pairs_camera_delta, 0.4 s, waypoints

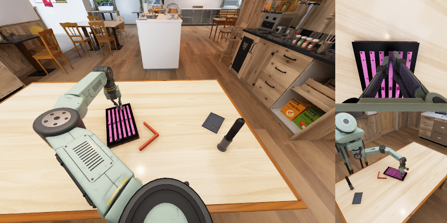R -329 -34 761, 1 68 73, 92 -30 26, 6. Base. Head -2 45. Camera 559, 0 -71 -71

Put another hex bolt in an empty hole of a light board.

position x=+1 y=+2 z=+2
